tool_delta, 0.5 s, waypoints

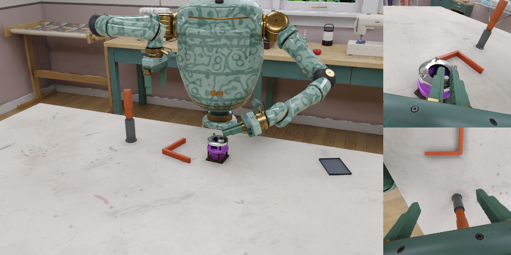R -141 463 1450, -1 100 0, -44 0 -90, 96. L 117 604 1338, -95 28 -8, -9 -1 100, 11. Base. Camera 705, -1 40 92, 100 1 0

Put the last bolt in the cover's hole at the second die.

R500500500500500500500 L494499498500510500490 B500500500
